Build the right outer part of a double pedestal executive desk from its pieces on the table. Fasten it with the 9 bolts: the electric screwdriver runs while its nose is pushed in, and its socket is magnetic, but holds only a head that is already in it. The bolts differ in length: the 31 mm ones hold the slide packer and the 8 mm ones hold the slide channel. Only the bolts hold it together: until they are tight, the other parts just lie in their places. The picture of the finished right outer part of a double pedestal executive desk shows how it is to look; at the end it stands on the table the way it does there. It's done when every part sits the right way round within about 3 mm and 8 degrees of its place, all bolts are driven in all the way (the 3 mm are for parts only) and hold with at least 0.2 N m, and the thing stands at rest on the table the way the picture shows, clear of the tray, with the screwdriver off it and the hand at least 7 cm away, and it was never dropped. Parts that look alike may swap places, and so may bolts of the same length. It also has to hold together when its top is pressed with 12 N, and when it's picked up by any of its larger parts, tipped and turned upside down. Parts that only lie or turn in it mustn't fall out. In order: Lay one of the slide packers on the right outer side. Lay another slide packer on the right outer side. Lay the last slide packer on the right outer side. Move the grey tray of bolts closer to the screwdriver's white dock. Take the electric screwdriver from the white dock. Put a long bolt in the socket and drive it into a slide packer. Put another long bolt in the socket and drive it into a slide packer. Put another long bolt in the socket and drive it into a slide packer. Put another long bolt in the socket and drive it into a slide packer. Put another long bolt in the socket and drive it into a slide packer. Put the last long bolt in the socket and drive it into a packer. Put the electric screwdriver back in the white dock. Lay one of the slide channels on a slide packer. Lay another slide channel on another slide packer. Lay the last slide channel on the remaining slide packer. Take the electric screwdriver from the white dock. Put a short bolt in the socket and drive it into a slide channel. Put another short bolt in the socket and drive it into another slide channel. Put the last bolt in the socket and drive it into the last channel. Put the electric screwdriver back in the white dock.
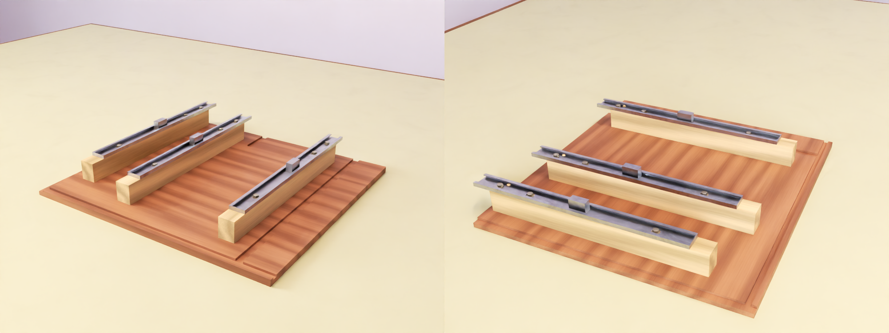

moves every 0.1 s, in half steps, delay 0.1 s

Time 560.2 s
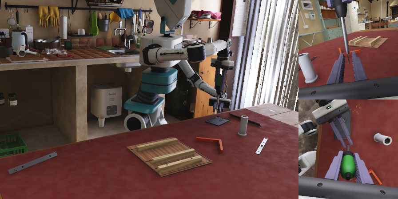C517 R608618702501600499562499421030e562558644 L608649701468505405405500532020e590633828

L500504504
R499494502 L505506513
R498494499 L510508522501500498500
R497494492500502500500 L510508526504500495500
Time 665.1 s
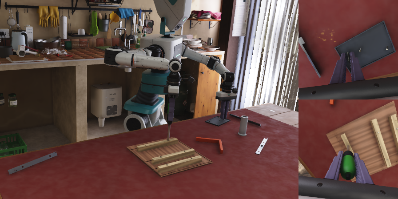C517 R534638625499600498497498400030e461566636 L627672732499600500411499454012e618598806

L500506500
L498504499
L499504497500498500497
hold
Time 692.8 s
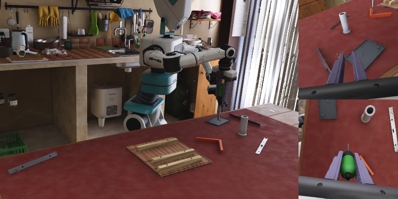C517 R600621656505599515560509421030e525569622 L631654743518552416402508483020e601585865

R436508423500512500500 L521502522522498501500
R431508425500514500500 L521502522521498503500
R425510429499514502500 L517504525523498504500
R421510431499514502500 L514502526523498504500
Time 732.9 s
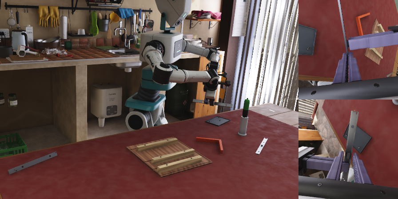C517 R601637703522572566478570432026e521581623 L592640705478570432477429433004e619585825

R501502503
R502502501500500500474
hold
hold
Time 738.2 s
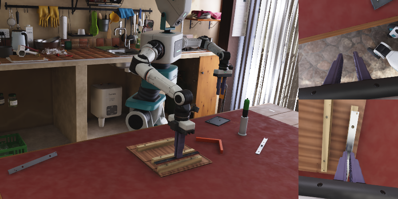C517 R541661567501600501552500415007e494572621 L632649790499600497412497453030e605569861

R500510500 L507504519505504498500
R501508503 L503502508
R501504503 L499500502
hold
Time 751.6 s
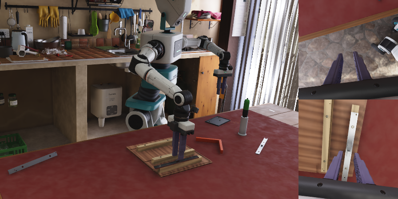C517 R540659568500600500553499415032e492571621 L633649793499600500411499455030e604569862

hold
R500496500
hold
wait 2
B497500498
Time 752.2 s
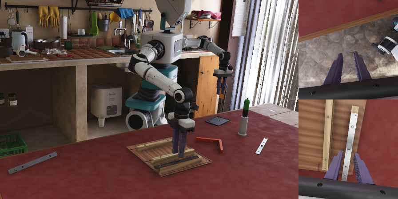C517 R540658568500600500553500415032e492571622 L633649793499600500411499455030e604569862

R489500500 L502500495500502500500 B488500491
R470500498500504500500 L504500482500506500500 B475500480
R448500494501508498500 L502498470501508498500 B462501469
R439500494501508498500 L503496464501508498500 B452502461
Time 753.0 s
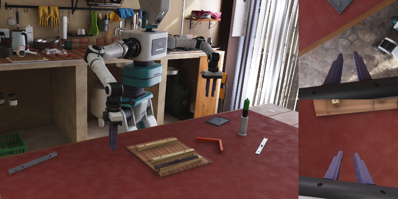C517 R453658582500600500528500404032e425566647 L605649774499600501402500481030e595569846

R504500500 L502502501498500499500 B450502459
R521500498500498500500 L503502512 B459501466
R536500494500494500500 L503502523500496500500 B470501476
R549500489499492502500 L506502531500492500500 B484500487
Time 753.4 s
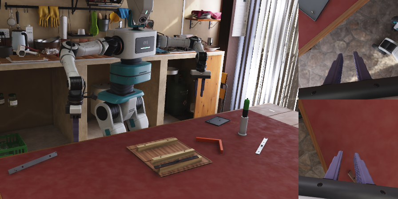C517 R421658596501600500519500402032e397567663 L589649773500600500400500491030e586569847

R560500488499492502500 L508502536500490500500
R556502488502492501500 L507502534501492503500
R539502491 L503502523501494503500
R518500499500498500500 L499500513
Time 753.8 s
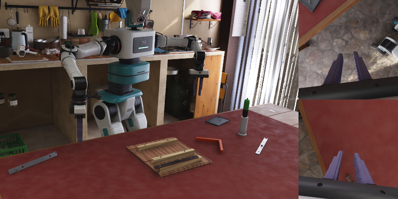C517 R430658594500600500523500403032e401571660 L589649780499600500401499486030e583569853

R506498501 L499498506
hold
R503500499 L500500500
R501500498
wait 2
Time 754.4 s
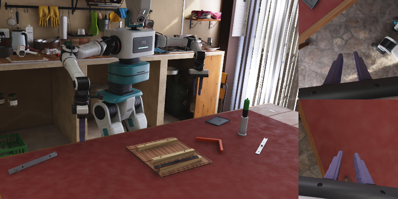C517 R431658594501600500524500403032e401571660 L589649780499600500401499485030e583569854

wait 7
B501500498
R490500502500502500500 L501500494500502500500 B506500490
R469500506500504500500 L500500480500504500500 B513500477
R447502511500508500500 L499500464500508500500 B521499464
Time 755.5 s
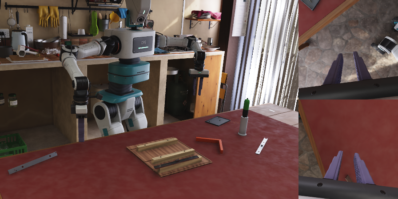C517 R426657595501600500521500402032e398570662 L590649776499600500401499488030e588569847

R435502517500510500500 L496500456500510500500 B528499452
R435502521500510500500 L494500455500510500500 B534498442
R443502525501510498500 L494502460500510500500 B538498435
R453500522503508499500 L493502468500508500500 B541498430
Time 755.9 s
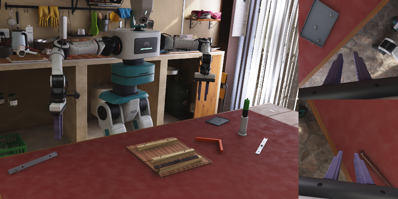C517 R394658600500600499498499400032e383564672 L595649739499600500401499511030e608570806

R466500517502506501500 L491500476500506500500 B543497427
R478500514500504500500 L494500484500504500500 B543497427
B541497430
R503500499 L499500502 B537497435
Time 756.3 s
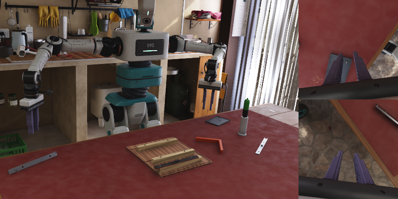C517 R363658612500600500472500404032e373562682 L593649694499600501407499537030e622570757

R514500489500498500500 L504498511498498499500 B533498442
R522500475500494500500 L511498518498494499500 B527499452
R533500467500492500500 L518500523500492500500 B521499463
R539498458502492501500 L524500530500492500500 B514500476
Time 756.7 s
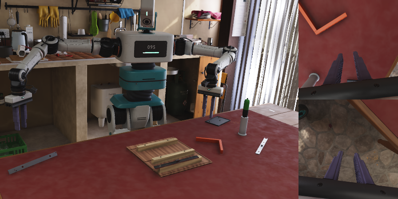C517 R350658619501600499459500409032e369565686 L589649667499600501413499549030e627570729

R543500449502490501500 L526500536500490500500 B506500489
R548500447499488502500 L527500537500488500500
R541498457499492502500 L523500532500490500500
R528500473500494500500 L515500520
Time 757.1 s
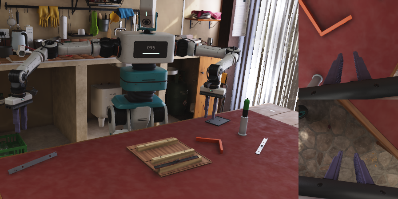C517 R356658610500600500463500407032e371571679 L593649669499600501411499545030e630570734

R513500486 L507500510500498500500
hold
R501500498
L502500501
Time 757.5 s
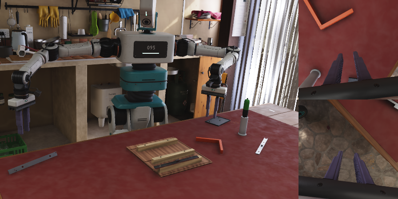C517 R359658607500600500465500406032e372572678 L594649672499600500410499544030e631570736

hold
hold
hold
R500500500
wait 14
R503500497500496500505
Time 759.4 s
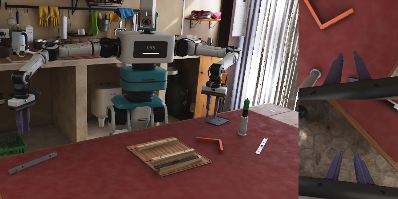C517 R359658607500600500465500406032e372572678 L594649672499600500410499544030e631570736

R509500489499488502500
R516502479497482503500
R523502473496476505500
R527500469496470505497
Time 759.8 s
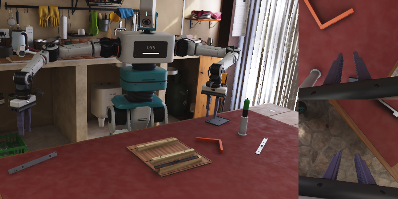C517 R362658603499600498477498403037e373573676 L594649672499600500410499544030e631570736

R530500463496466505500
R530502463496466505500
R529502465495466506500
R531502466495466506500
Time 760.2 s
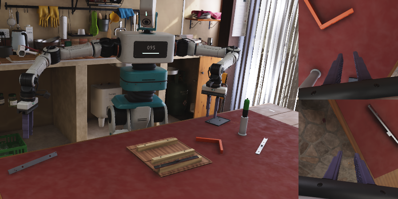C517 R369658595496600494503494400034e376575672 L594649671499600500410499544030e631570736

R529504465497466507500
R530504463497466507500
R529502465497468507500
R529502465497468507500
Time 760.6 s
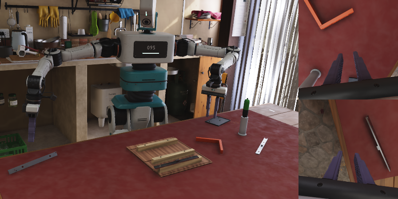C517 R375659588492599490529493405034e379578668 L594649671499600500410499544030e631570736

R531502466497466507500
R530502463498466510500
R530502463498466510500
R531502466498466510500
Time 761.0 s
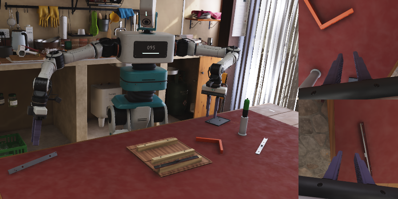C517 R382659580489598486553494416034e384580663 L594649672499600500410499544030e631570736

R529502465498468510500
R527504464498470510500
R527508469499470508500
R522512475499476506500
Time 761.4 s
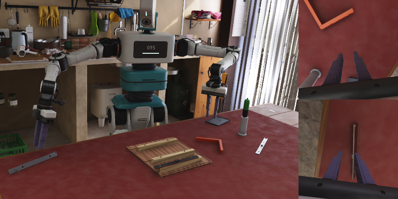C517 R388660572486597482572498431034e389582658 L594649671499600500410499544030e631570736

R517518481499482506500
R511520490500488504500
R506522496
R501518498
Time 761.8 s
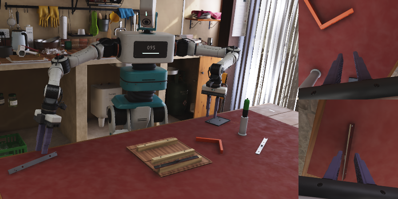C517 R391665569485597481579500438034e392585655 L594649672499600500410499544030e631570736

R500510500
R500504500
R500502500
hold
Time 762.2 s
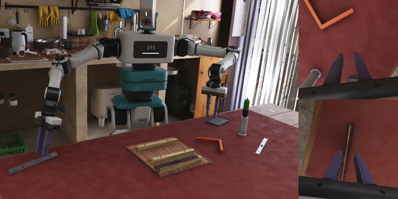C517 R391666569485597481579500438034e393585655 L594649672499600500410499544030e631570736

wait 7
R499506502
R497512501
R497518501
R500522500
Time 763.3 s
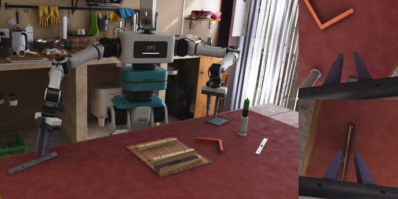C517 R391668570485597481579500438034e393586655 L594649672499600500410499544030e631570736

R502520501
R502514501
R500510500
R500508500
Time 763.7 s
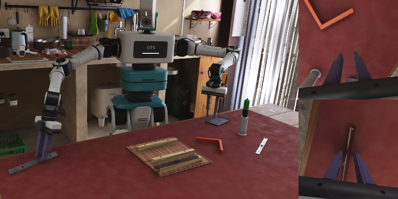C517 R391672570485597481579500438034e394587655 L594649672499600500410499544030e631570736

R500506500
R500504500
hold
hold
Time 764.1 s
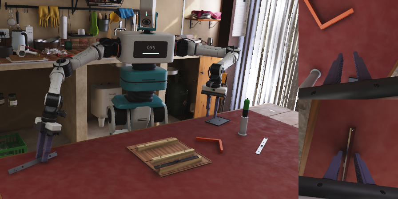C517 R391673570485597481579500438034e394588655 L594649672499600500410499544030e631570736

R500500500500500500466
hold
hold
hold
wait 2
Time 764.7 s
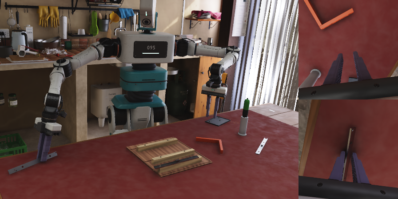C517 R391673570485597481579500438003e394588655 L594649672499600500410499544030e631570736

hold
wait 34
L500500500500500500496
R498492499 L495498496499506502500
R498482499 L490494493497514501500
